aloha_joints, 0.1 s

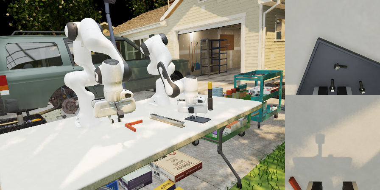R joints -5 13 -3 128 2 47 5, 570 -432 160, -13 4 -99, -26 -97 -1, 24. L joints 63 40 -38 128 43 31 111, 538 186 16, -4 8 -100, 88 47 0, 11. Camera 1389 -882 447, -78 60 -19, 62 78 -8
[1.107, 0.694, -0.657, 2.231, 0.745, 0.536, 1.933, 0.14, -0.086, 0.225, -0.056, 2.237, 0.042, 0.821, 0.085, 0.30]

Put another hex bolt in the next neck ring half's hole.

[1.107, 0.694, -0.657, 2.231, 0.745, 0.536, 1.933, 0.10, -0.086, 0.225, -0.056, 2.237, 0.042, 0.821, 0.085, 0.30]
